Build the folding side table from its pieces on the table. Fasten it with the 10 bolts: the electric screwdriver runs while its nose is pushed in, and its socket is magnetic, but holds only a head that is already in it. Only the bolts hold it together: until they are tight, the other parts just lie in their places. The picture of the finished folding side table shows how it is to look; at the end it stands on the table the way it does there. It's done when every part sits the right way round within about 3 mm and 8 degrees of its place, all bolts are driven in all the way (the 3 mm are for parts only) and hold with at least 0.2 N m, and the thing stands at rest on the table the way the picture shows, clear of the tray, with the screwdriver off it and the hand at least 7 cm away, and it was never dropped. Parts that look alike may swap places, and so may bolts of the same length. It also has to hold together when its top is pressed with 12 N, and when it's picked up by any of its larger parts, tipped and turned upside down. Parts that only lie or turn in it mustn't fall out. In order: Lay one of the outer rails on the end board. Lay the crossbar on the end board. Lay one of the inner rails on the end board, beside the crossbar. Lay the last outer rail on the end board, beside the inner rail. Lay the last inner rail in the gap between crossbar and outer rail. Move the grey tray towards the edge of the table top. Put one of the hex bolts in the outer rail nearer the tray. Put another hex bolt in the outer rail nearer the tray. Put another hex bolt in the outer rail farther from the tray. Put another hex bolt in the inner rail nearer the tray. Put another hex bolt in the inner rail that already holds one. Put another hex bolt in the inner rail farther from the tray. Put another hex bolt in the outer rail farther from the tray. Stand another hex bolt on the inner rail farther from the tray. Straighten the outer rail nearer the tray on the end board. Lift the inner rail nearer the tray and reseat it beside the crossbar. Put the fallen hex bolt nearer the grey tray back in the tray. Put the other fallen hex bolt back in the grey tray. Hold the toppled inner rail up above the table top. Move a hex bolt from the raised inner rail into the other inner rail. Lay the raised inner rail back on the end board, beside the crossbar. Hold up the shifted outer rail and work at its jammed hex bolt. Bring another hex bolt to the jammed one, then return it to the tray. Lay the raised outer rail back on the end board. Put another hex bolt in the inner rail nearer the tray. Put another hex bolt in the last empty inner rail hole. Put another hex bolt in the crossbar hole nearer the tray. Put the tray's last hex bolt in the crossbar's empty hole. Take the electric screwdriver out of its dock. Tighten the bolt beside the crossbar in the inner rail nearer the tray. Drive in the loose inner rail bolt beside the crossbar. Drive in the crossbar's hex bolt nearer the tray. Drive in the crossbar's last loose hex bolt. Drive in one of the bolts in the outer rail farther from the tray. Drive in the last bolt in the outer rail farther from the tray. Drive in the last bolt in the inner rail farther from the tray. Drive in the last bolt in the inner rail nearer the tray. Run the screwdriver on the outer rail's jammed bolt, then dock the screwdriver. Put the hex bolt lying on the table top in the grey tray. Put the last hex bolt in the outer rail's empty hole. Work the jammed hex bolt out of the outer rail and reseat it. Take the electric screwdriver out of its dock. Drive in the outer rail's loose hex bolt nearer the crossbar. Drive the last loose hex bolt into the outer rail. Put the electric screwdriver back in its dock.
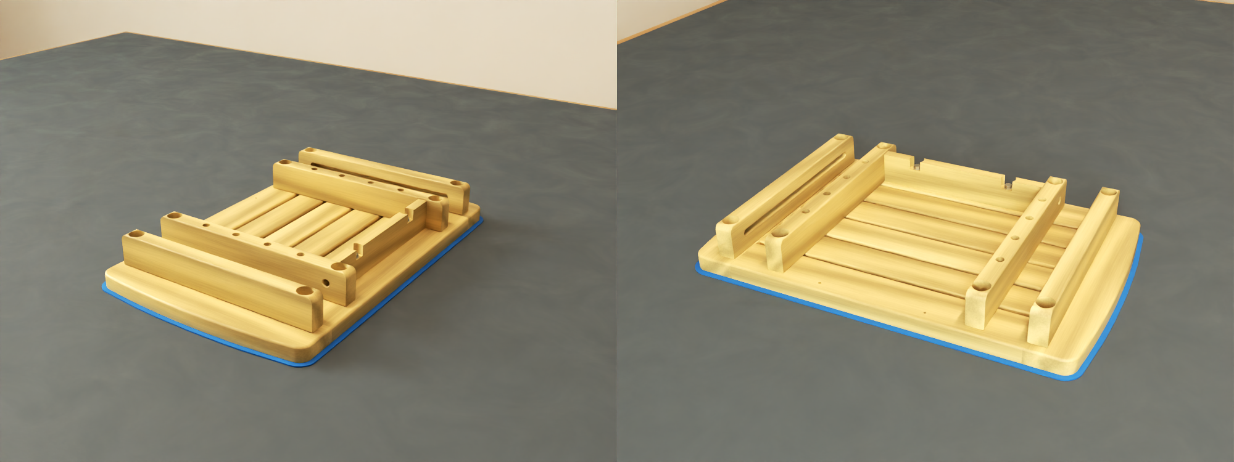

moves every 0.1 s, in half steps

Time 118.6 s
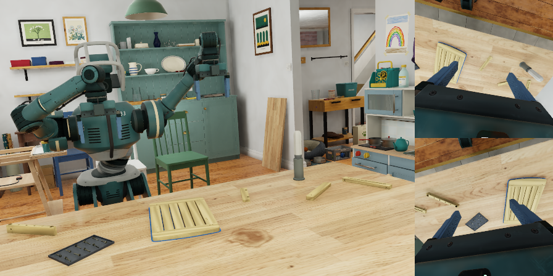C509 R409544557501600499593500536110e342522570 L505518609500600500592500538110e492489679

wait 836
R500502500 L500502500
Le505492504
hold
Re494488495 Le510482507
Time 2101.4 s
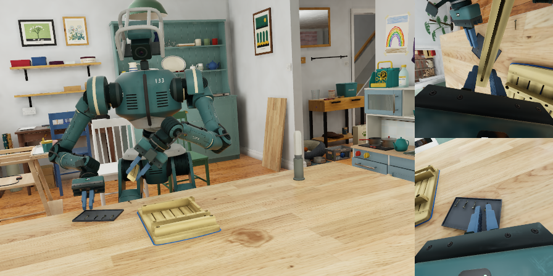C509 R389602559517550415402501481011e329572659 L430577559430571491571570509027e508563622

R492488537
R493492525
hold
hold
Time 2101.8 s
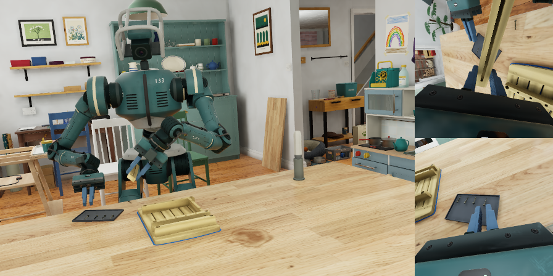C509 R388600563516551415402501482011e326570663 L430577559430571491571570509027e508563622

hold
hold
hold
hold
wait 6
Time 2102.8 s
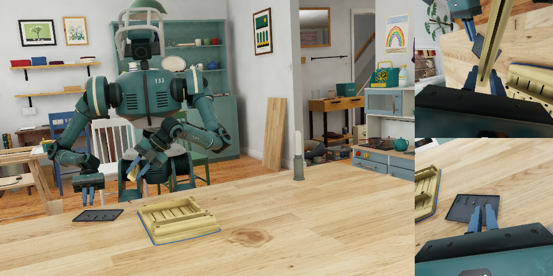C509 R388600563517551415402501482011e326570663 L430577559430571491571570509027e508563622

hold
hold
hold
hold
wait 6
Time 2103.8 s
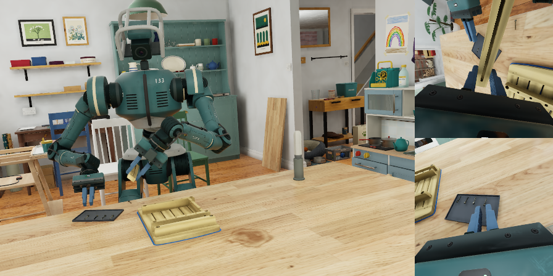C509 R388600563517551415402501482011e326570663 L430577559430571491571570509027e508563622

hold
hold
hold
hold
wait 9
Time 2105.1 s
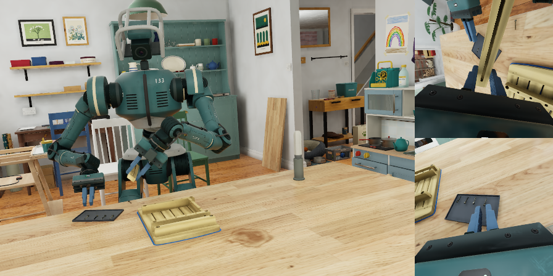C509 R388600563517551415402501482011e326570663 L430577559430571491571570509027e508563622

hold
hold
hold
hold
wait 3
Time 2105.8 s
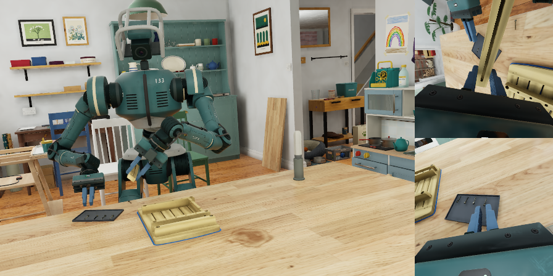C509 R388600563517551415402501482011e326570663 L430577559430571491571570509027e508563622

hold
hold
hold
hold
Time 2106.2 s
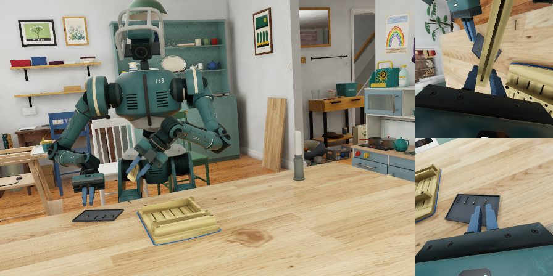C509 R388600563517551415402501482011e326570663 L430577559430571491571570509027e508563622

hold
hold
hold
hold
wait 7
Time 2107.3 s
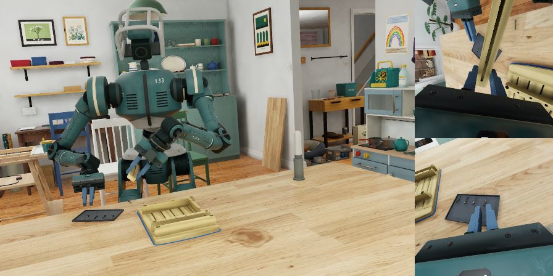C509 R388600563517551415402501482011e326570663 L430577559430571491571570509027e508563622

hold
hold
hold
hold
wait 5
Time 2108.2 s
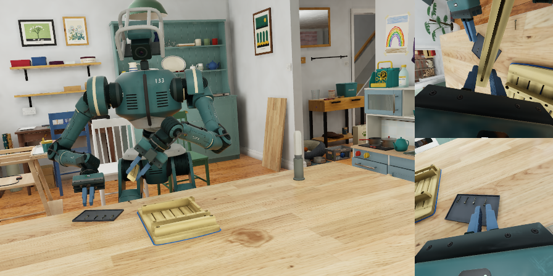C509 R388600563517551415402501482011e326570663 L430577559430571491571570509027e508563622

hold
hold
hold
hold
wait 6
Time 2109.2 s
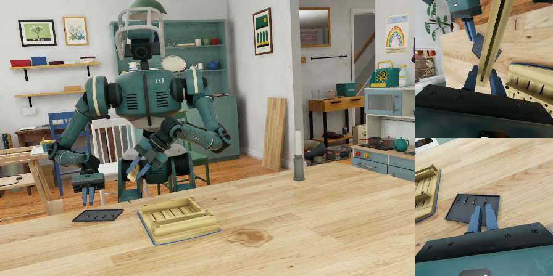C509 R388600563517551415402501482011e326570663 L430577559430571491571570509027e508563622

hold
hold
hold
hold
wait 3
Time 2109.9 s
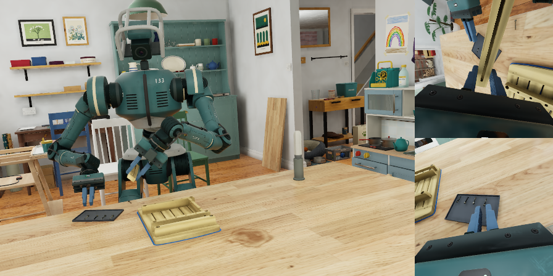C509 R388600563517551415402501482011e326570663 L430577559430571491571570509027e508563622

hold
hold
hold
hold
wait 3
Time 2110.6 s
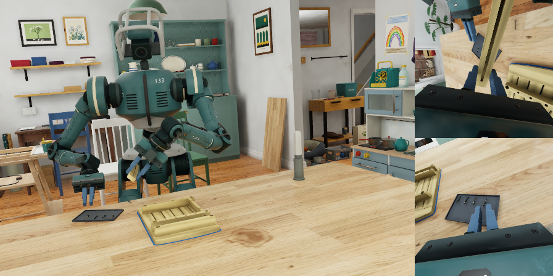C509 R388600563517551415402501482011e326570663 L430577559430571491571570509027e508563622

hold
hold
hold
hold
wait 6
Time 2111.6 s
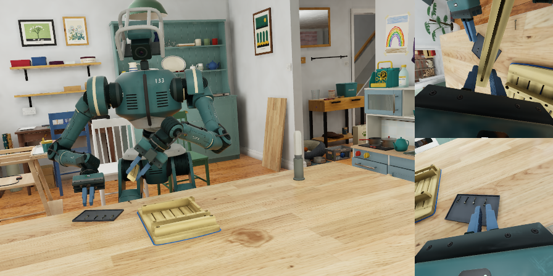C509 R388600563517551415402501482011e326570663 L430577559430571491571570509027e508563622

hold
hold
hold
hold
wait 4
